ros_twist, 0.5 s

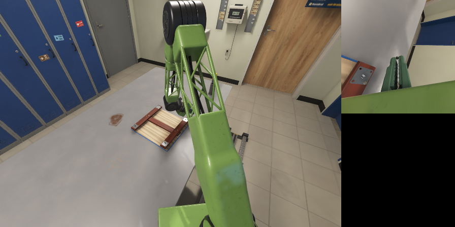R 763 -56 74, 23 -75 -62, 22 -59 78, 6. Base. Head -5 42. Camera 23 187 748, 74 -7 -67, -9 -100 0

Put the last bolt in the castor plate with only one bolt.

twist: {linear: {x: -0.010, y: 0.021, z: -0.012}, angular: {x: 0.38, y: -0.55, z: -0.89}}
gripper: {position: 0.004}
cmd_vel: {linear: {x: 0.000, y: 0.000}, angular: {z: 0.000}}
head: {pan: 0.00, tilt: 0.00}
